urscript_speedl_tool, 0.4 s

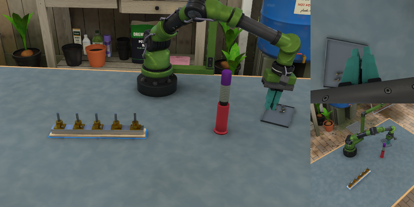R 391 595 1022, -13 99 -2, -99 -13 6, 8. Camera 668, 0 50 87, 100 1 0

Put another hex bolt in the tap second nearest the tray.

speedl(in_tool([0.180, 0.152, -0.048, -0.42, 0.24, 0.90]), a=5)
rq_move(254)
